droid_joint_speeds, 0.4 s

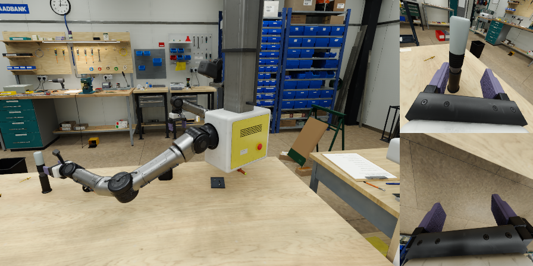R joints 80 5 -63 86 77 -115 76, 516 41 229, 0 0 -100, 0 100 0, 94. L joints 7 66 3 70 -163 8 47, 545 784 148, 90 42 -8, 43 -90 0, 65. Torso joints 219. Base. Camera -780 837 689, 75 -58 -32, -61 -79 -1

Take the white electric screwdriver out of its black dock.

[0.00, 0.00, 0.00, 0.00, 0.00, 0.00, 0.00, 0.00, 0.06, -0.31, 0.35, -0.10, 0.02, -0.05, -0.49, 0.30, 0.000, 0.000, 0.000, 0.000]
